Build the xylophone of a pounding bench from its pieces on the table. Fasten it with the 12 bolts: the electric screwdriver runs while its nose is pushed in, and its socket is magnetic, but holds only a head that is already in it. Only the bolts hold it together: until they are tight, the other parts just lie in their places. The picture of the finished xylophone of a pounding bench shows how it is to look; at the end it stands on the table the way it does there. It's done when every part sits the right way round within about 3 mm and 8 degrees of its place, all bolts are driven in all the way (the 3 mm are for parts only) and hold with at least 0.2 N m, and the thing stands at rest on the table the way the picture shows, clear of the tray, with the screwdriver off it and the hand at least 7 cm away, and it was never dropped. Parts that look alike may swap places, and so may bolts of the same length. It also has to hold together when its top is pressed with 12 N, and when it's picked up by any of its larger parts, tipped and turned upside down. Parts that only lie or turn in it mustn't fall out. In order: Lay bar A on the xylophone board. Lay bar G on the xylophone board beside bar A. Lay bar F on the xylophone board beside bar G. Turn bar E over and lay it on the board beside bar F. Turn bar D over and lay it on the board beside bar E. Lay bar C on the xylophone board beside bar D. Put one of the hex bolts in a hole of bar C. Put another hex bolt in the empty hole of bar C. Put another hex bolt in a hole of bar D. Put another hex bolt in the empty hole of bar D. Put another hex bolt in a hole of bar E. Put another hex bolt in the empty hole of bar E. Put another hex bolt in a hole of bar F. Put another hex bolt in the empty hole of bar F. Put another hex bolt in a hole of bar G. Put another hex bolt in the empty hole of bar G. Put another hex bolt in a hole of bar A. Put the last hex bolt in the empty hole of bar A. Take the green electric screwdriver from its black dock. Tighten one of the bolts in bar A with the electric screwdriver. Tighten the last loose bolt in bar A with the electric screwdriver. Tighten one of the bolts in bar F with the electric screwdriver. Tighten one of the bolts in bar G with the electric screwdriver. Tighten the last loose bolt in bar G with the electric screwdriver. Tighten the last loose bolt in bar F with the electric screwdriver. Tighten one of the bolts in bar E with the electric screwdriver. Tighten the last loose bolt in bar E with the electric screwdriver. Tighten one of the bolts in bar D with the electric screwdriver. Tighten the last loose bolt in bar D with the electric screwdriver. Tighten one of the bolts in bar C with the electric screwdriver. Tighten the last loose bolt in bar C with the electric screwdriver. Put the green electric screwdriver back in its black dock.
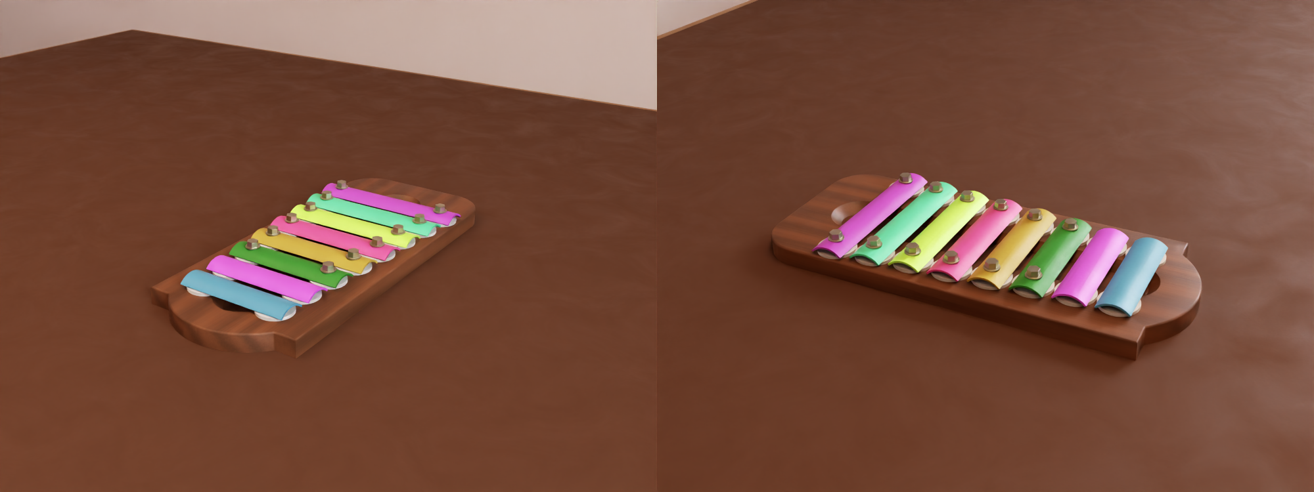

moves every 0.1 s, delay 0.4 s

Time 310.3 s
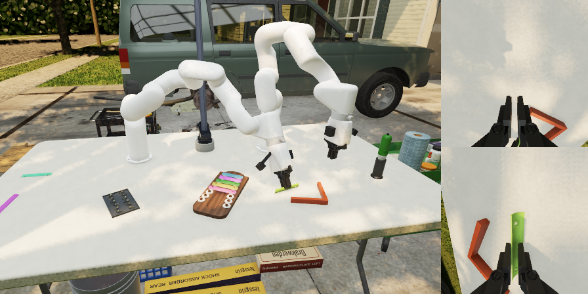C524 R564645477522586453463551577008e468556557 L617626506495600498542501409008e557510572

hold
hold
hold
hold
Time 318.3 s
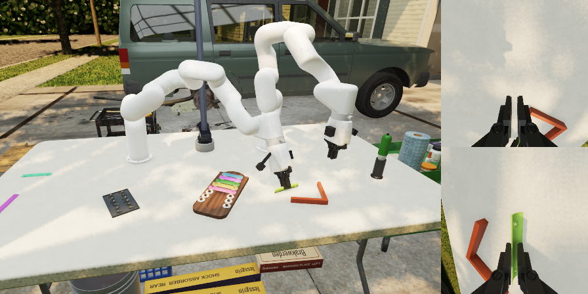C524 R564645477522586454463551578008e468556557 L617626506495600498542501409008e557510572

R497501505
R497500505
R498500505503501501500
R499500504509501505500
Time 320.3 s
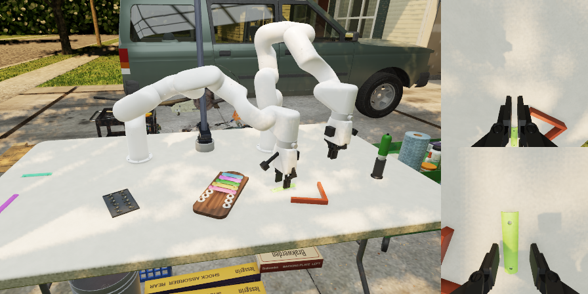C524 R561645482500600499458501591044e469562533 L617626506495600498542501409008e557510572

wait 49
R500498500 L496500498
R500495500 L490501495
R498492498 L478503491
R495492497501500500486 L468505487500500500522
R488494493e494485499 L460507483
R481496489501500499500 L456509481
R474497486501500498500 L455512480
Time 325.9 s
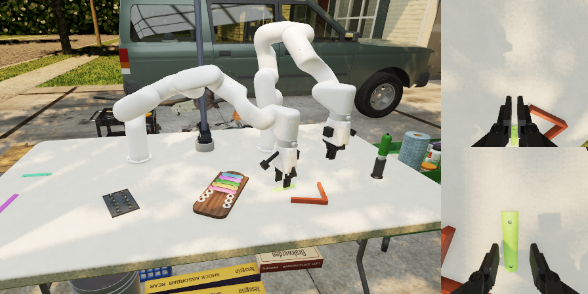C524 R561643482500600499458501591044e469561534 L614627504495600498542501409008e557510572

R470501487501499498500 L455515480500500500500
R474503486 L464520484
R480504487500500499500 L473526487
R489505493e495494496 L484526492
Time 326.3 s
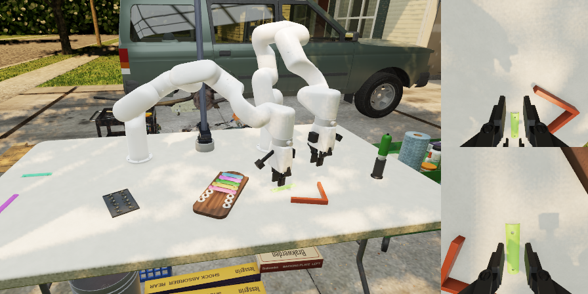C524 R555641478501600501458500591030e467555534 L596630497496600499542501409030e553510573

R495506497 L494518496
R498505499 L499511499
L501504500
hold
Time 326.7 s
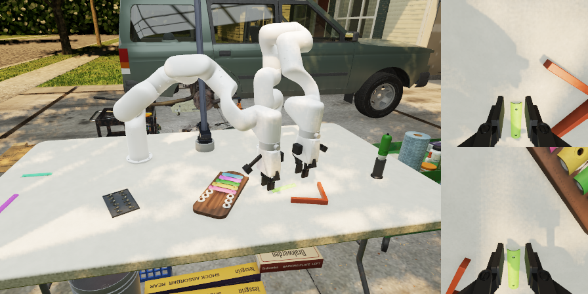C524 R544642473504600501457500590030e463547535 L582640491496600499542501409030e560510567

hold
hold
L500500500
hold
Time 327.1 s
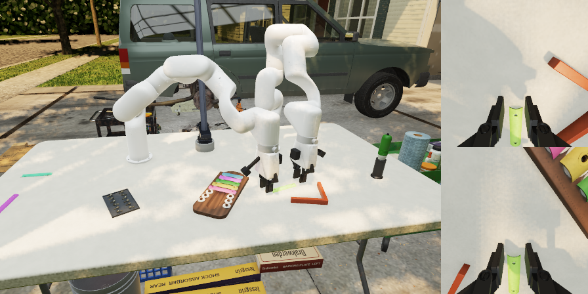C524 R544644472504600501457500590030e463546534 L581644490496600499542501409030e566511563

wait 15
R500501500501500500478 L500500500500500500479
R501503501 L499503500
R502506501500501500500 L498506499
R502507502 L498507499
R501507502 L499506499
R502505501 L499506499
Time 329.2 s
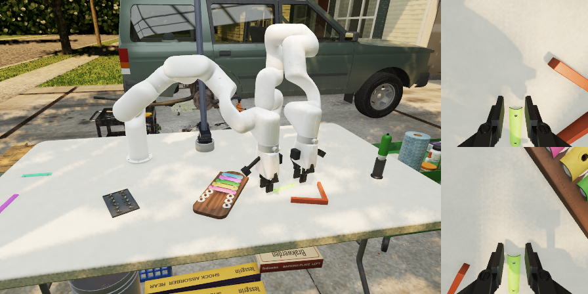C524 R544644473504600502457500590030e463546534 L581644490496600499542501409030e566511563

R504504502 L498504499
R505501502 L496501499
R505499502 L496500498
R505498502 L496500498
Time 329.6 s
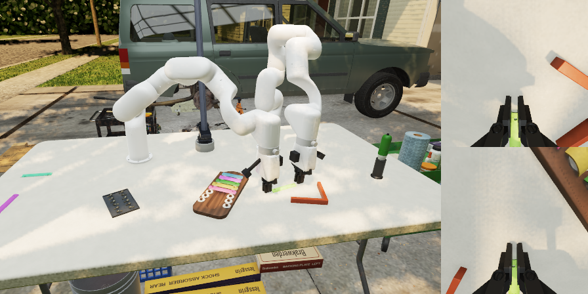C524 R544646473504600502458500591006e464548534 L580646489496600499542501409007e570511561

R505498503 L495500497
R505498505
hold
L496500498
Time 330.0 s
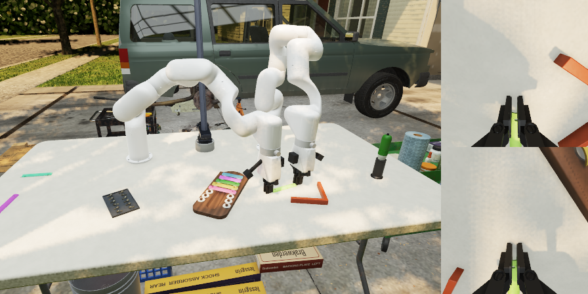C524 R546648474504600502458500591006e464550534 L579648489496600499542501409008e571512560

hold
R507498505
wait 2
R507497505 L496499498
R507494505 L496495498
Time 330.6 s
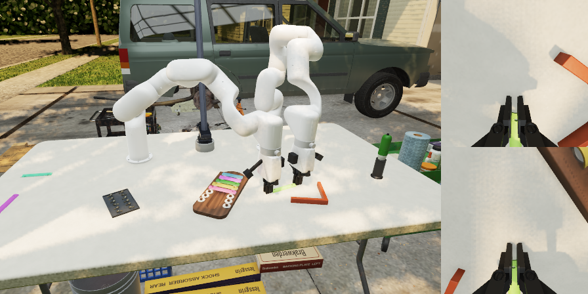C524 R546648473502600501458500591006e465550534 L579647489496600499543501410008e571512560

R506489505 L495491498
R504481504501500498500 L494484497500502501500
R500477503501502498500 L490479495500504501500
R492477502500505498500 L483479491499506500500
R482482502500507499500e486476507 L475484489500509500500
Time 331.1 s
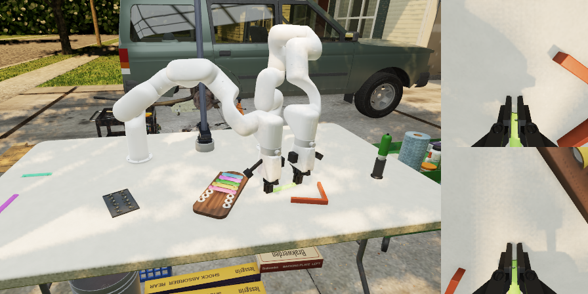C524 R546647473502600501458500591006e465550534 L579646489496600499543501410008e570512560

R475488501501510499500 L469491485500512501500
R470493501501512498500 L464497483500514501500
R468498503500512498500 L461500483500514501500
R470498503500512498500e483480508 L462499483500514501500
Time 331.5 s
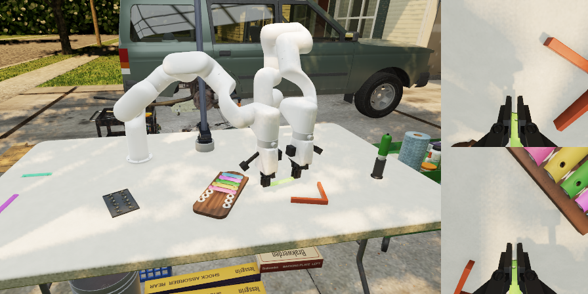C524 R541639473503600501464500593006e462545536 L575638487497600499538500407008e561510566

R471498502500513499500 L461499482500515501500
R471496501500513499500 L459500481499515501500e520506479
R471497501500512498500 L459501481500514502500
R471497498500513498500e482485502 L459500481500514502500
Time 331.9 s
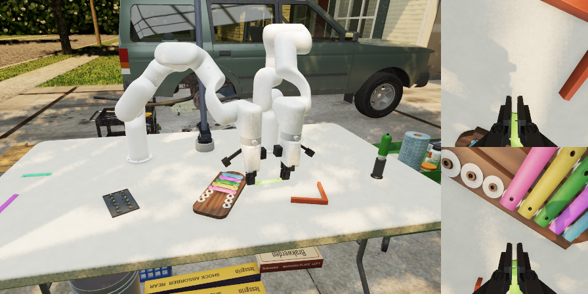C524 R526637472503600501481500598006e455534540 L561637480497600500520501402008e563511563

R471497499500513498500 L458500482500515502500
R471496500500513498500 L457500484500515502500
R472496499500513499500 L456500485500514502500
R472498498499513499500 L454499484499514502500
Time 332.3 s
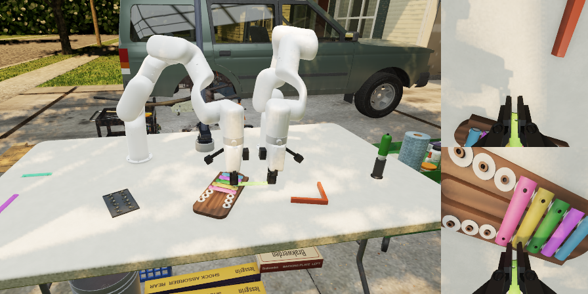C524 R510637472503600500501500600006e448527543 L547637472497600501500501400008e571513555

R476500498499512498500e483490499 L456500486499513501500
R478502498500511498500 L459502488500512502500
R484504497499508498500 L466505491500510502500
R490506499499505498500 L473508495500508502500
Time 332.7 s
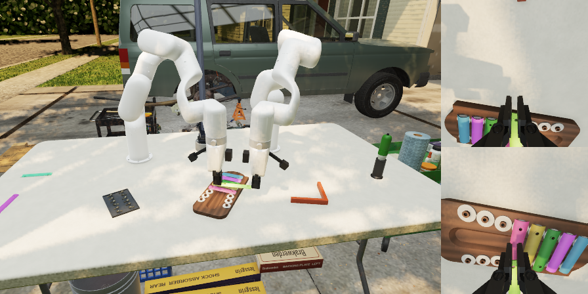C524 R495637472503600500521500598006e440521544 L531637464497600502480501402008e574518543

R498505499499503498500 L481509499
R504504498 L488508502
R507501498
hold
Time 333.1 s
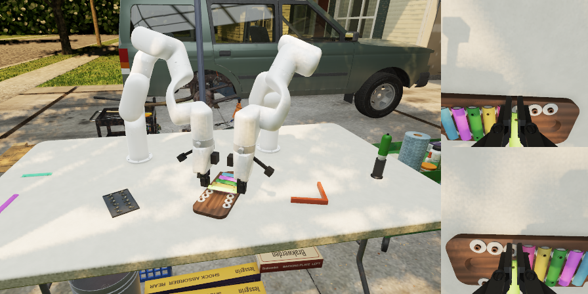C524 R484639472502600499535500594006e435518544 L518639459498600502466501406008e572524533

L491500503
hold
hold
hold
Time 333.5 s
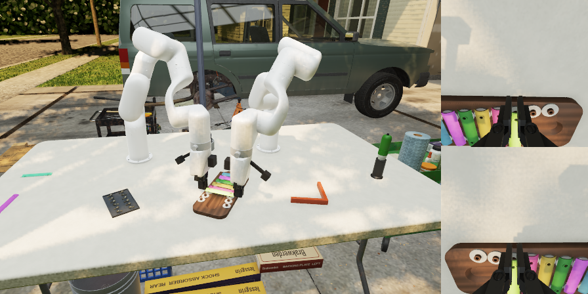C524 R482642472503600499537500593006e436519544 L516641458497600502464501407008e572526530

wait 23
R506497499
R506499499 L491501504
R505500499 L491503505
R506501499 L492504505
R506500498499499498500 L492504504e503504496
R506499498 L492504503
R505499499 L494502502
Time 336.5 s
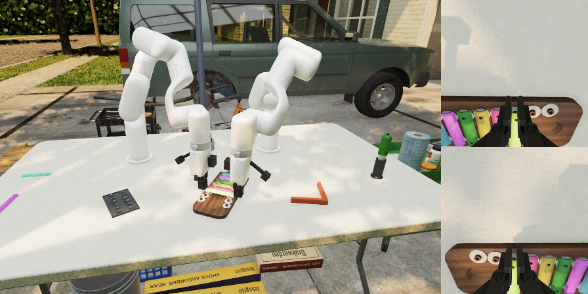C524 R482642472503600499537500593006e436519544 L516641458497600501464500407008e572526530

R504500500 L495501502
R503500500 L498501502
R501500500 L500501501
R499500500 L503500500
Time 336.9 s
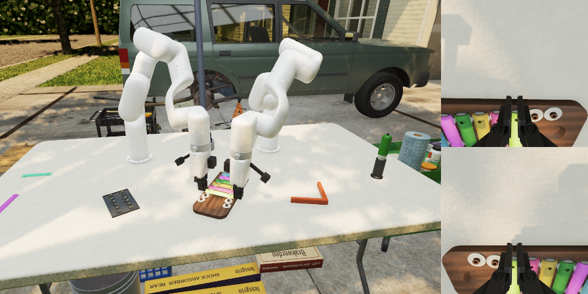C524 R482643472503600499537500593006e437519544 L516643458497600502464500407008e572527529

R496498502 L506498499
R494497502 L506497497500499500500
L503498498
hold
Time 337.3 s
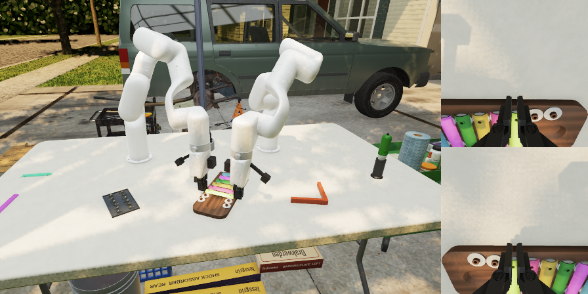C524 R482643472504600498537500593006e437519544 L516643458496600502463500407008e573527529

hold
hold
hold
hold
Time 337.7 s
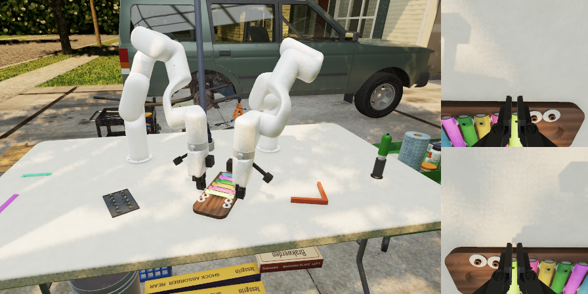C524 R481643472504600498536500593006e435518544 L518643458496600502464500407008e573527530

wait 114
R500497500
R499492500
R494487497500499500500
R485485494e479491495
R474485488500498500528
R464489484500497501500
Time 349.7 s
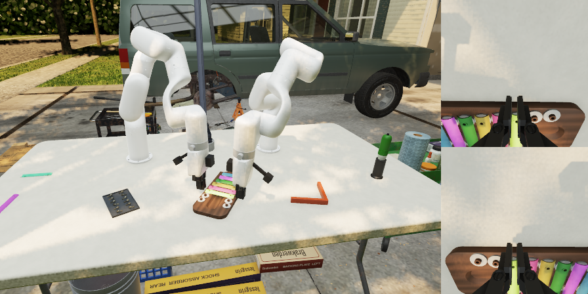C524 R481642472505600498537500593006e434518544 L518643458496600502464500407008e573527530

R457493483501497501500
R454495482501497500500e470493488
R452497482500497500500
R452498484500497501500
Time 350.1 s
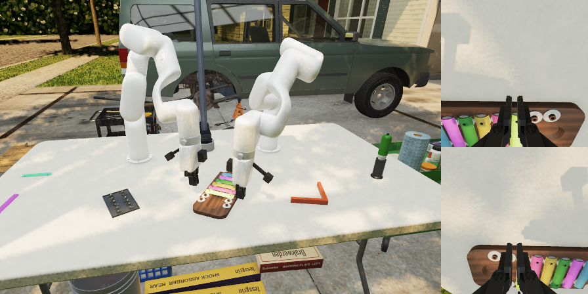C524 R472636469504600498534500594006e426514543 L518643458496600502464500407008e573527530

R454499486500496501500
R452500484500496501500
R450500484500497501500e479500496
R451498487500496500500
